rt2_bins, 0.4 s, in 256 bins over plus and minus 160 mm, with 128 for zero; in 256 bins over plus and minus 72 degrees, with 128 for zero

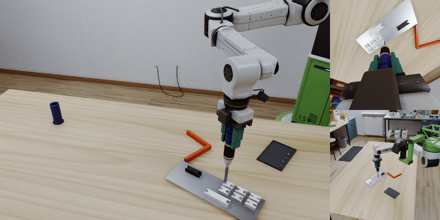R 888 101 193, 0 1 -100, -19 -98 -1, 33. Base. Camera 1478 479 721, -56 -64 -53, -75 66 0

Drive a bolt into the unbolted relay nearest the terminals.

0 128 128 126 128 128 128 215 128 128 128
